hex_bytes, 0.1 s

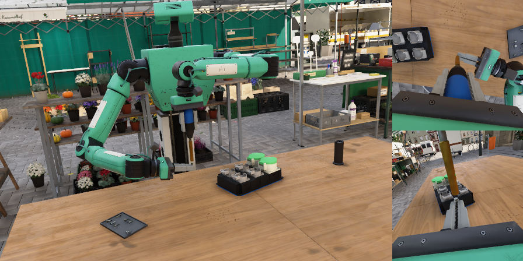R -59 471 1179, 96 16 24, 24 0 -97, 3. L -49 311 1180, 1 100 -1, -95 0 -32, 36. Base. Camera 600, -2 27 96, 100 7 0

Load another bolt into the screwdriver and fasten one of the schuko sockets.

800800800800800800FF27F6808819800800800FFF800800800
